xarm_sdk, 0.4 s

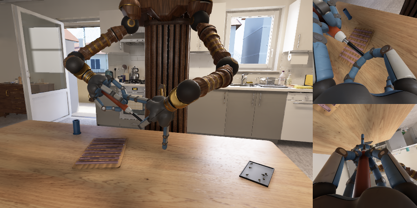R 635 -79 247, 0 80 -60, -43 54 72, 20, tips 0 -25 178, 20 -7 178, 8 15 177, -15 10 174. L 636 20 167, -42 -70 -58, -91 32 26, 0, tips 0 8 162, 143 0 160, 0 -8 162, -142 0 161. Base. Camera 1362 241 408, -96 -21 -20, -22 98 1
right.set_servo_cartesian([634.9, -78.5, 247.5, 129.6, 20.1, -164.1])
right.set_gripper_position(88)
right.move_thumb(0.0, -25.3, 178.0)
right.move_index(19.9, -6.8, 178.2)
right.move_middle(7.5, 14.5, 176.6)
right.move_ring(-15.1, 10.4, 173.7)
left.set_servo_cartesian([636.2, 19.7, 166.7, 155.5, -50.3, -90.2])
left.set_gripper_position(0)
left.move_thumb(0.0, 8.3, 161.9)
left.move_index(142.9, -0.2, 160.5)
left.move_middle(-0.2, -7.7, 162.1)
left.move_ring(-141.8, 0.0, 161.3)
base.move(0.0, 0.0, 0.0)

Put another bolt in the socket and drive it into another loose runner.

right.set_servo_cartesian([634.7, -78.3, 248.1, 129.6, 20.1, -164.0])
right.set_gripper_position(25)
right.move_thumb(-1.0, 2.8, 160.9)
right.move_index(-20.2, -0.8, 149.2)
right.move_middle(1.3, -21.4, 149.5)
right.move_ring(19.9, 1.4, 144.8)
left.set_servo_cartesian([636.9, 17.3, 166.8, 155.5, -50.4, -90.2])
left.move_thumb(0.0, 8.3, 162.9)
left.move_index(142.4, 0.3, 160.7)
left.move_middle(0.4, -7.1, 161.6)
left.move_ring(-141.7, 0.1, 161.3)
base.move(0.1, 0.0, 0.0)
